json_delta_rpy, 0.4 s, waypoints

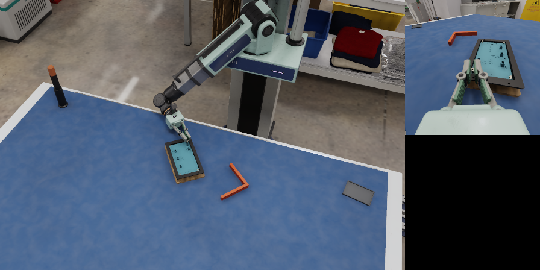R 501 -175 50, 64 76 -14, 77 -64 0, 6. Base. Camera 1595 255 1390, -63 -21 -75, -32 95 1

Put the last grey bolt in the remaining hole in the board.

{"arm": {"position": {"x": 0.0, "y": -0.2, "z": -7.2}, "rotation": {"roll": 0.0, "pitch": 0.1, "yaw": 0.0}, "grip": 0.06}, "base": {"forward": 0.0, "left": -0.3, "turn_left": 0.0}}
